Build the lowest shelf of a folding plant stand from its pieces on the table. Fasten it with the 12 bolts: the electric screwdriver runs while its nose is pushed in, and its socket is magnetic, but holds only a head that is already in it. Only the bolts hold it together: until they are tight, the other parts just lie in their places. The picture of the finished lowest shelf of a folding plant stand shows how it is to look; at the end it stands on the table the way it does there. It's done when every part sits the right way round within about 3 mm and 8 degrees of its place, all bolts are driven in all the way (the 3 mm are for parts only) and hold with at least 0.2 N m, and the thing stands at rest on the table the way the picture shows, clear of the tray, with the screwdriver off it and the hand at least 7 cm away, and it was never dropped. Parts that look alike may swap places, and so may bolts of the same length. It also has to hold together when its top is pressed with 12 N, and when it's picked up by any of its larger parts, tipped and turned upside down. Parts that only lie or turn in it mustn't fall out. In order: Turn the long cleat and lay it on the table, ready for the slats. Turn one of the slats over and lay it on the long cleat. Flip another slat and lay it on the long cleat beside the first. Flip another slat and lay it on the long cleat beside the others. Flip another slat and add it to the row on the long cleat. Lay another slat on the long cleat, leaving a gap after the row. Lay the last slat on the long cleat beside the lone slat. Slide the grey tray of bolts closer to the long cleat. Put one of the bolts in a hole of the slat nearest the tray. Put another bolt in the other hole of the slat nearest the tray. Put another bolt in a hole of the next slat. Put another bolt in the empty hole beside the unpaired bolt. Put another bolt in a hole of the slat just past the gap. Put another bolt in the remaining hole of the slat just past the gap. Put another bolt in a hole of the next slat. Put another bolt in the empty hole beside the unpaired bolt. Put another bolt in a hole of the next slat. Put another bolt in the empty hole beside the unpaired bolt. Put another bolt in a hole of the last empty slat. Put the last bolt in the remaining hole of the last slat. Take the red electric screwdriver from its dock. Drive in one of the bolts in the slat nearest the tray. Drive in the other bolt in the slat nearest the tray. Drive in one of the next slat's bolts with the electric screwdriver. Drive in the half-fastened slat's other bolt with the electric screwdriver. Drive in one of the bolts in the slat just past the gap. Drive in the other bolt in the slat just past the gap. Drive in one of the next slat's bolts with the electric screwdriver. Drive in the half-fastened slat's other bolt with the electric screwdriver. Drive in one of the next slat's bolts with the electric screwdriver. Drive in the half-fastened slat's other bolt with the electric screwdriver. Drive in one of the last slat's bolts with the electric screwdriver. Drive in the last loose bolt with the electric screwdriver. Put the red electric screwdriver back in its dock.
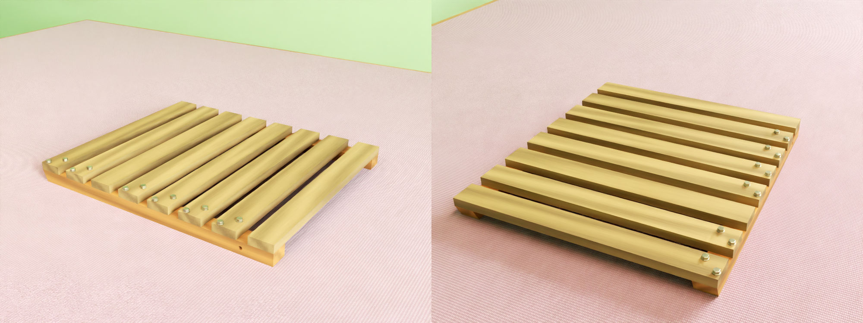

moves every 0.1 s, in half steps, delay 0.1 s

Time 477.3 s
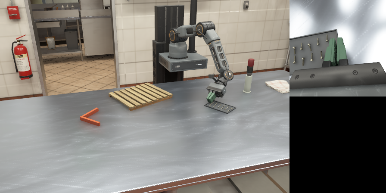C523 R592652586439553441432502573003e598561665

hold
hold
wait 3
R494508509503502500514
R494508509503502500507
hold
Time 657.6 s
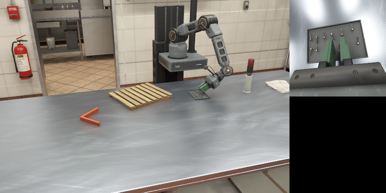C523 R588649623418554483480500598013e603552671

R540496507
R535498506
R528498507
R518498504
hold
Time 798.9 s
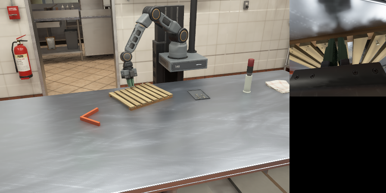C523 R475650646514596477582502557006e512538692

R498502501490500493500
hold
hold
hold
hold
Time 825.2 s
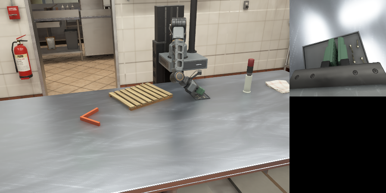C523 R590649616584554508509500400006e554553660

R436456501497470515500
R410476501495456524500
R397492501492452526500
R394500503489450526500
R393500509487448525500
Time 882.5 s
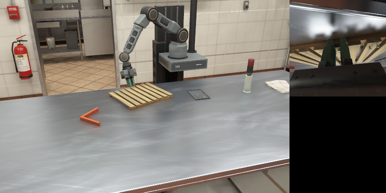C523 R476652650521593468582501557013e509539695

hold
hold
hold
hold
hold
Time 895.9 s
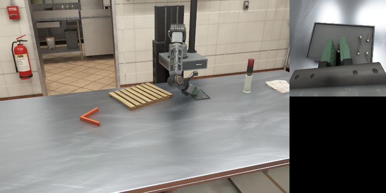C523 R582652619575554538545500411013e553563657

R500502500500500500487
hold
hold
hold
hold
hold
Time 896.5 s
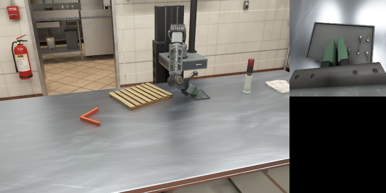C523 R582652619575554538545500411006e553563657

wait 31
R497494500
R496478498
R490458497498496501500
R479444496498494504500
R451450495494482509500
R417468493488466517500
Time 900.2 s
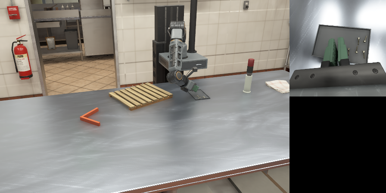C523 R579644618574555539547500412006e552558658

R397486491484458522500
R391494493481454525500
R391498496477454523500
R390498498476454521500
R390498504475454519500
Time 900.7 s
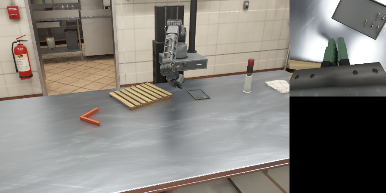C523 R553640617545574551576499435006e547556660

R389500507473452518500
R389502510471452515500
R390504511471454512500
R391504516469454509500
R393504522469454506500
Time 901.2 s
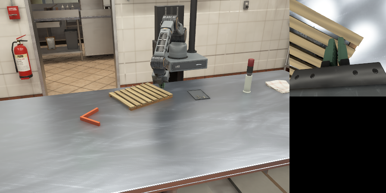C523 R524640618513590542596500472006e541549665

R394502526468454504500
R395500530470454503500
R397500536470454500500
R402502540469456496500
R406504542470456493500
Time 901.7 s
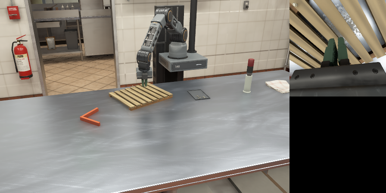C523 R495640625497599516599501515006e531539675

R410504544471456492500
R417504546474458489500
R426504544477462490500
R444514533483470491500
R472528516491484494500
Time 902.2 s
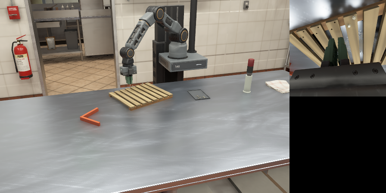C523 R471641637504600491586501551006e517538687

R491530504496494498500
R497518502
R498508501
R501508502
hold
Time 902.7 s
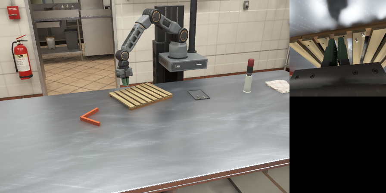C523 R467646640507599487582502557006e513542688

hold
hold
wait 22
R500504500
R501506502
R501508502
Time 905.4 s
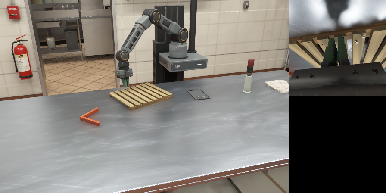C523 R467647640507599487582502557006e512542688

R500506500
R499504498
R499502498
R500502500
R503502500
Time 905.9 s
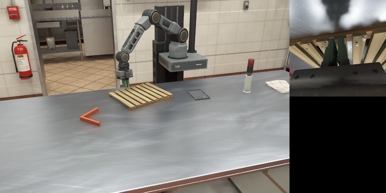C523 R467649640507599487582502557006e512543687

R502502499
hold
hold
R503500500
R502500499
hold
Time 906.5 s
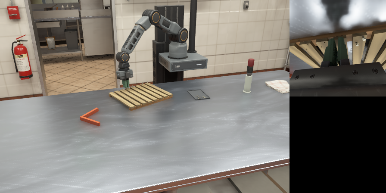C523 R468649640507599487582502557006e512543687

hold
hold
R502502499494500495500
R500504500486500491500
R500504500483500488500
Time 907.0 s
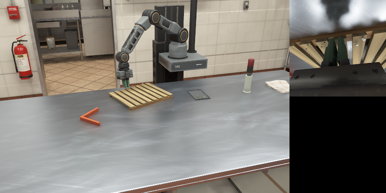C523 R468649639509598484582502557006e512543688

R498504501483500488500
R498502501483500488500
R497502502484500489500
R498502501490500493500
hold
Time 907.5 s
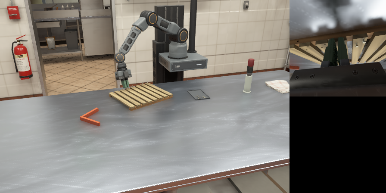C523 R467650640519594470582501557006e508545691

hold
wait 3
R500500500500500500515
R500500500500500500507
hold
hold
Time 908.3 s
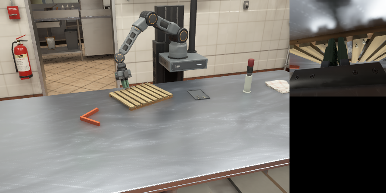C523 R467650640520593469582501557006e508545691

hold
hold
hold
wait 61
R498490501
R496474505
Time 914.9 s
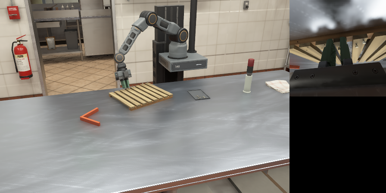C523 R467650640520593469582501557013e507545691

R505460504502496503500
R518454497508490507500
R543464474514484512500
R569484455519478515500
R583496444522474519500
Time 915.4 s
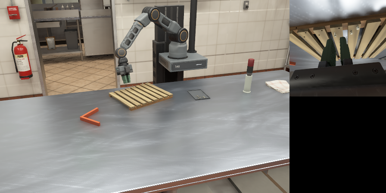C523 R471641639517596476579502562013e513538691

R586498444523472520500
R584496448520472523500
R585496453517472522503
R588498457517472522500
R591498458517472525500
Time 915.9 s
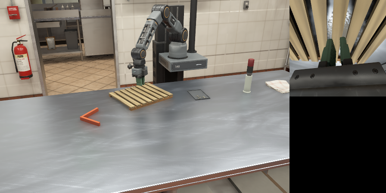C523 R494640624501600496560502580013e529535679

R595498460515472526500
R596496467514474525500
R598498473512472526496
R597500476512472529500
R597500479509472528500
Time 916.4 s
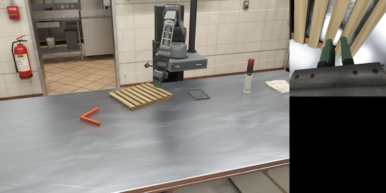C523 R520639614477597507536502593016e548534672

R598500483508472530505
R599502487506472531500
R597504491505472529500
R596506497505472529500
R595506503503470530500
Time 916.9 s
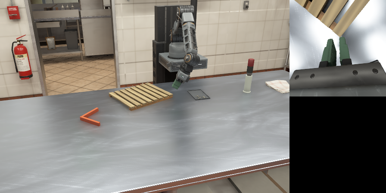C523 R547640610450586504510501599011e568537668

R596510507499470531500
R597512511498472530500
R598512513496472531500
R598510513496472531500
R591512516493474528500
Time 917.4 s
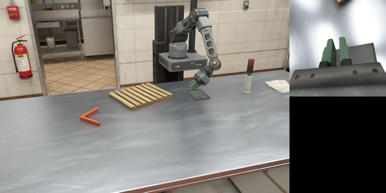C523 R573642613428568487483501598011e589543669

R579516515493476523500
R554522509497484515500
R524526502499494506500
R504522499
R500510500500500500500
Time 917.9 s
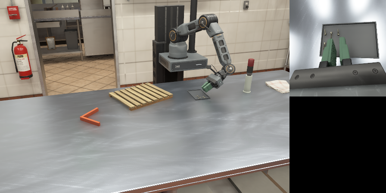C523 R590647616421554472466500594011e603552671

hold
hold
R497500500
hold
hold
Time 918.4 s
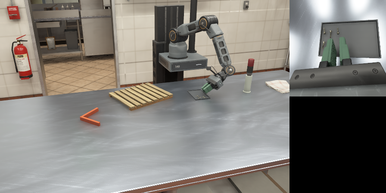C523 R590648616421554472466500594011e604553671

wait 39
R492500499
R478500494
R461502489
R452502484500502500500
R455504484
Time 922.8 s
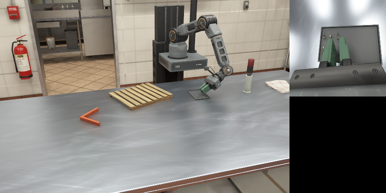C523 R586649614421554472466500594011e601552670

R469510489
R482514493
R493516498
R498514501
R500508500
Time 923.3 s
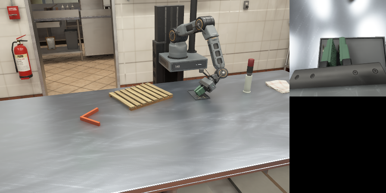C523 R578651612421554472467500594011e597554667

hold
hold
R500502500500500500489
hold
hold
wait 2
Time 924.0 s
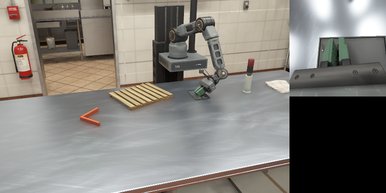C523 R578652612420554472467500594007e598554667

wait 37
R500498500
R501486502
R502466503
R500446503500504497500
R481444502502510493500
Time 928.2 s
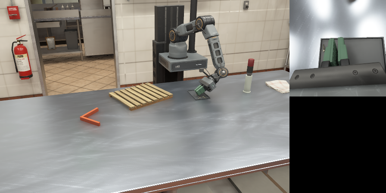C523 R579649612421554472467500594006e597552668

R444462500505520484500
R413482499506526475500
R400490498505530474500
R400492498504532472500
R402494500501532472500
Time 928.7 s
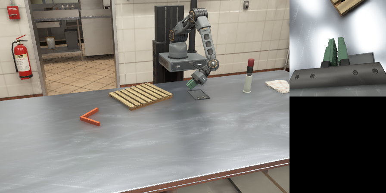C523 R563640612427567488485500599006e584541668

R400496504501532472500
R399498509499530473500
R400500514497530472500
R403500519495530474500
R405500520494530472500
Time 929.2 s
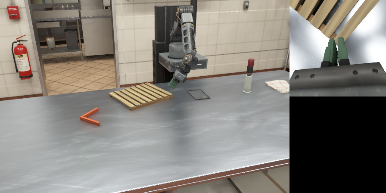C523 R536639613446584507514501599006e563536668

R404500526492530473500
R402500530491532475500
R406502535489532476500
R411504538487530477500
R412504543487530477500
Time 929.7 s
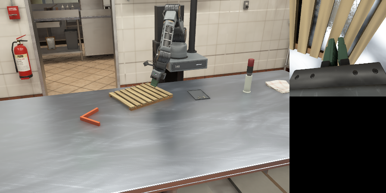C523 R510639620472595512543502590006e544534673

R411506545486530478500
R412504550484530479500
R415502550484530479500
R415502553481530479500
R417506556481528482500
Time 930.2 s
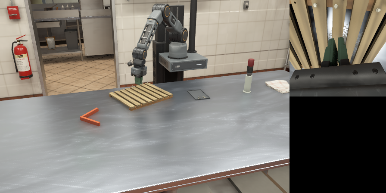C523 R486640633494600503567502574006e527534682

R424506556481528485500
R440508546483524488500
R467520526491514492500
R488528507498506497500
R499522498
